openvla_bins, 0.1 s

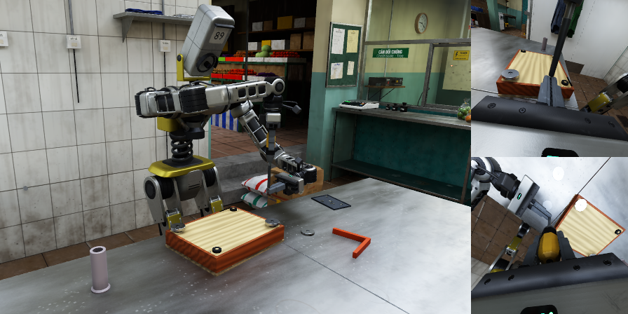R 125 -40 1322, -2 97 25, -1 25 -97, 31. L 128 122 1369, -79 25 -56, -61 -21 77, 2. Base. Camera 587, 2 -97 -25

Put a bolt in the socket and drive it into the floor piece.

127 129 129 128 128 128 0 128 128 128 128 128 128 1 128 128 128
